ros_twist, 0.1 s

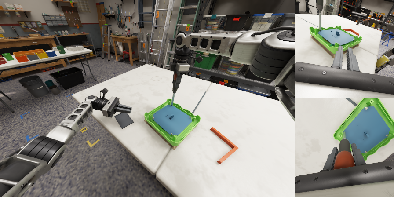R 588 -213 212, 0 0 -100, -100 0 0, 35. L 513 52 107, -26 -96 -12, -96 26 0, 11. Base. Head -6 38. Camera 126 -9 482, 78 -8 -62, -10 -99 0

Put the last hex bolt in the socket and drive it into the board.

right_twist: {linear: {x: 0.000, y: 0.000, z: -0.020}, angular: {x: 0.00, y: 0.00, z: 0.00}}
right_gripper: {position: 0.000}
left_twist: {linear: {x: -0.011, y: -0.115, z: -0.005}, angular: {x: 0.42, y: -0.13, z: 0.00}}
left_gripper: {position: 0.011}
cmd_vel: {linear: {x: 0.000, y: 0.000}, angular: {z: 0.00}}
head: {pan: 0.00, tilt: 0.00}
